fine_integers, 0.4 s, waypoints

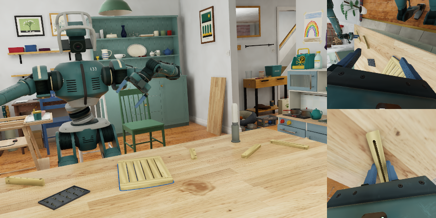R 514 -543 13, 0 0 -100, 79 -62 0, 27. L 375 172 280, 0 -71 -71, 0 71 -71, 110. Base. Camera 1765 -182 447, -92 36 -16, 37 92 -8
51402,-54257,1273,28219,13755,-23,2699,37489,17239,27958,8,28989,-12043,11000,0,0,0

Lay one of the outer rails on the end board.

51405,-54259,2673,28235,13730,-24,34,37569,16946,28158,8,28988,-12043,7000,0,-1,0
